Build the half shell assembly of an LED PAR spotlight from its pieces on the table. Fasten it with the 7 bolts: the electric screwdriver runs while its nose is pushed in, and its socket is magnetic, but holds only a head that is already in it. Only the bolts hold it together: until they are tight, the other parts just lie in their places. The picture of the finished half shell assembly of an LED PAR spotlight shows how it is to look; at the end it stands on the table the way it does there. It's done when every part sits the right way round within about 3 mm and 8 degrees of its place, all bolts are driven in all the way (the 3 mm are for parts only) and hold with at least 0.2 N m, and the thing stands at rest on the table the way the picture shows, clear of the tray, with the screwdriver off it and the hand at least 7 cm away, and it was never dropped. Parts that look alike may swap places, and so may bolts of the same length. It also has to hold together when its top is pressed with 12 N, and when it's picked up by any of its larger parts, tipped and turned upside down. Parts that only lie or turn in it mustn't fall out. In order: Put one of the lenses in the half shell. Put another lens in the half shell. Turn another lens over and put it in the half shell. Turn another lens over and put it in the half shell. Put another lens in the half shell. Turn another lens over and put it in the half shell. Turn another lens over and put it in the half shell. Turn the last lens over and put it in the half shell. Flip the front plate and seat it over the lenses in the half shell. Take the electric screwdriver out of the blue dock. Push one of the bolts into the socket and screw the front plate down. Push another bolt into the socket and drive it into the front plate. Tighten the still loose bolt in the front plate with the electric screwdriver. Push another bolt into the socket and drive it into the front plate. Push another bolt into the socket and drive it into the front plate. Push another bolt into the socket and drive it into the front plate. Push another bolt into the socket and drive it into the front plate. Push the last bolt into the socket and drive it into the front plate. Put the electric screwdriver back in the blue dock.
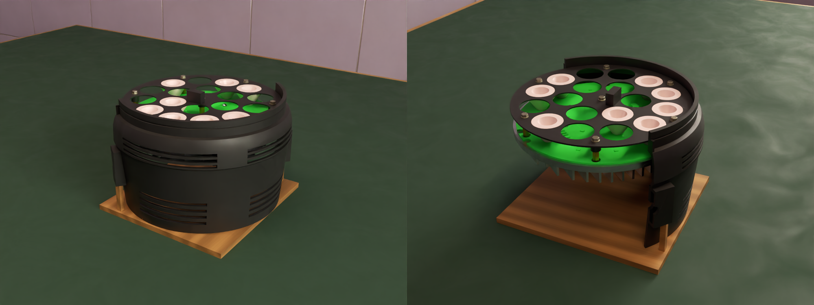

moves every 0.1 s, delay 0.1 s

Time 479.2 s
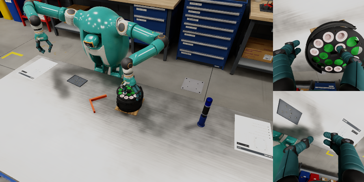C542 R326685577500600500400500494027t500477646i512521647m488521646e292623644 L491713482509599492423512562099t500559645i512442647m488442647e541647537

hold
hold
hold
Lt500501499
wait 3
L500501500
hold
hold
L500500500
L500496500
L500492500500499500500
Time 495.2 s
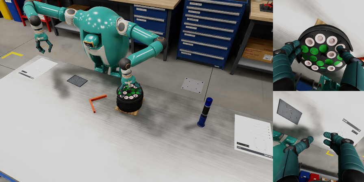C542 R326685577500600500400500494027t500477646i512521647m488521646e292623644 L490712486512599501401513489099t500559645i512442647m488442647e538649535

L499501500
hold
L499501500t500501501
L500501501
L501502501
L501502501t500502500
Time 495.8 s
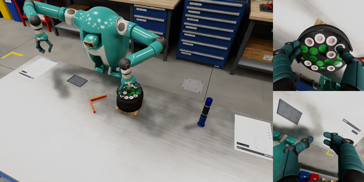C542 R326685577500600500400500494027t500477646i512521647m488521646e292623644 L490712486512599501401512489099t500558646i512442647m488442647e539649535

hold
L500501501
L499501501t500502500
L498502501
hold
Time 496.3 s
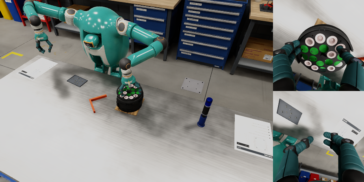C542 R326685577500600500400500493027t500477646i512521647m488521646e292623644 L490712486512599501401512489099t500558646i512442647m488442647e539649535

L499501501500501500500
L500501501
Lt500503500
L500502501
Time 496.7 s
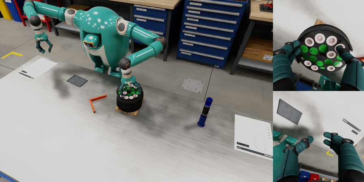C542 R326685577500600500400500493027t500477646i512521647m488521646e292623644 L490712486512599500401512489099t500558646i512442647m488442647e539649535

Lt500503500
hold
Lt500504499
hold
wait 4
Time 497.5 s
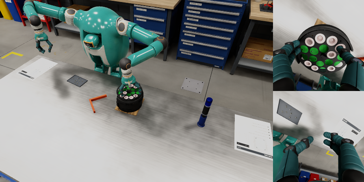C542 R326685577500600500400500494027t500477646i512521647m488521646e292623644 L490712486512599500401512489099t500559645i512442647m488442647e539649535

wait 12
L499499501
L499495501
L499491501500498499500
L500487501500494500500
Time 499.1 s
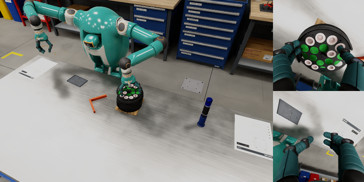C542 R326685577500600500400500494027t500477646i512521647m488521646e292623644 L490710486512599501401512488102t500561645i512442647m488442647e539648535

L502488503500487501500t500498501
L503493505500478501500
L503498506500472501500
L503500506500470501500t500499500
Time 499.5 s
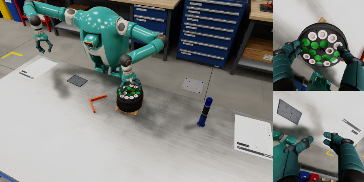C542 R326685577500600500400500494027t500477646i512521647m488521646e292623644 L491707488510599504409511460100t500560646i512442647m488442647e540646536

L503500507500470501500
L503500507500470500500
L502500507501469500500
L502500507501469500500
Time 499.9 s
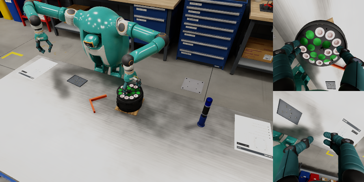C542 R326685577500600500400500494027t500477646i512521647m488521646e292623644 L492707491507599508436510424100t500559646i512442647m488442647e542644538

L503501507501470500500
L503501507502470500500
L502502506502474499500
L502505505501481499500
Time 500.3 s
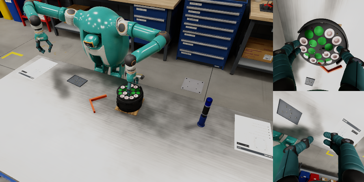C542 R326685577500600500400500494027t500477646i512521647m488521646e292623644 L493707494503599512470512405100t500559646i512442647m488442647e543642540

L501507503500488500500
L500507501500495500500
L500505500
hold
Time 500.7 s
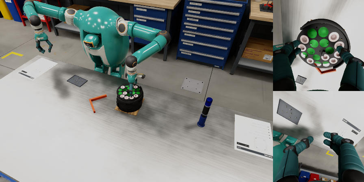C542 R326685577500600500400500494027t500477646i512521647m488521646e292623644 L493710495502599513484513402100t500559646i512442647m488442647e544642541

hold
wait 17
L500499501
L499496502
L499494505
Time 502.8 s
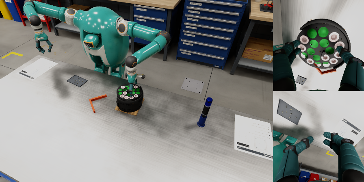C542 R326685577500600500400500494027t500477646i512521647m488521646e292623644 L493710495502599512484513402100t500559646i512442647m488442647e544642541

L498493514
L496494523
L494496530e504472513
L494500532
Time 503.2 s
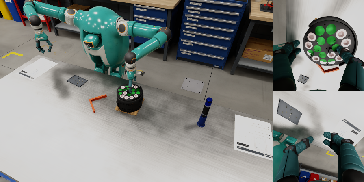C542 R326685577500600500400500494027t500477646i512521647m488521646e292623644 L492707504502599512484512402100t500559646i512442647m488442647e545634545

L494504527
L496503517
L499507509
L500506502
